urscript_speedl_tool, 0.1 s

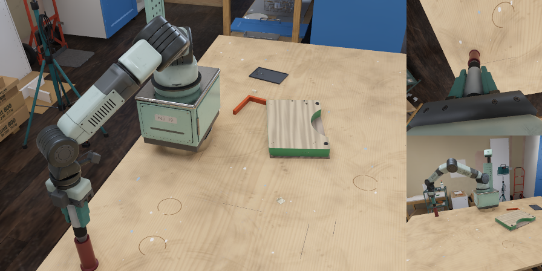R -346 812 801, -1 100 1, 92 1 -40, 32. Camera 1749, -3 58 81, 100 5 0

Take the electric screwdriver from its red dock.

speedl(in_tool([-0.006, 0.001, -0.212, 0.00, 0.00, 0.00]), a=5)
rq_move(255)
